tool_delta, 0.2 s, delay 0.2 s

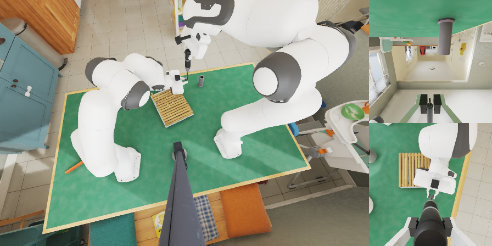R 20 521 632, -37 91 -18, -45 0 90, 36. L 9 747 630, 98 8 21, -21 0 98, 9. Camera 887, 0 93 36, 100 0 0

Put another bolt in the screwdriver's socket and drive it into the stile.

R506500483500500500464 L500500500500500500501
